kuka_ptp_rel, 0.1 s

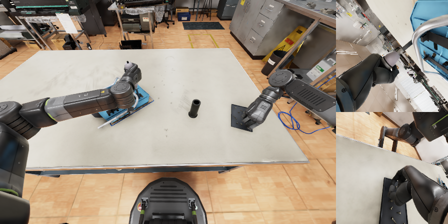R joints 81 62 -77 77 115 -105 -126, 431 -381 770, 2 7 -100, -80 60 3, 0, tips 18 40 106, 19 52 108, 7 44 64, -10 42 57, -21 41 52. L joints 85 44 -87 113 -4 -75 -3, 639 214 921, 73 68 -9, -66 74 14, 0, tips 36 -62 104, 20 -35 71, 6 -34 71, -9 -30 68, -21 -28 66. Torso joints 179. Base. Camera 158 0 1250, 59 1 -81, 1 -100 0

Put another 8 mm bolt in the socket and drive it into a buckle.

R: PTP_REL {A1 -0.21, A2 0.78, A3 0.87, A4 2.41, A5 1.41, A6 1.47, A7 0.76}
L: PTP_REL {A1 0.96, A2 0.07, A3 -0.23, A4 0.15, A5 0.94, A6 -0.12, A7 -0.16}
SET_torso({t1 1.2})
